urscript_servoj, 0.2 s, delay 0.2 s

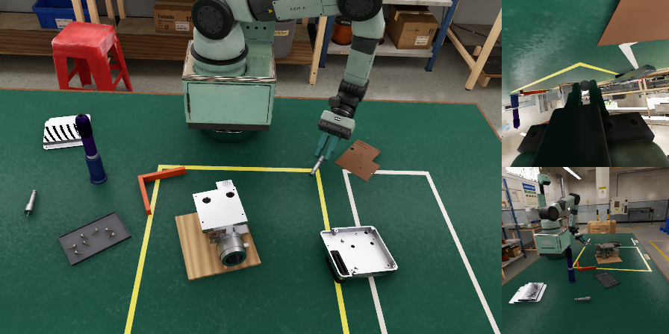R joints -68 67 19 113 -76 72 4, 196 273 55, 71 -41 -58, 50 87 1, 19. Camera 1090 14 869, -72 4 -70, 1 100 5
servoj([-1.1899, 1.1625, 0.3233, 1.9808, -1.3320, 1.2501, 0.0734])
rq_move(204)

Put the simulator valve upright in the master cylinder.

servoj([-1.0893, 0.9286, 0.3261, 2.1308, -1.2722, 1.1730, 0.2977])
rq_move(227)
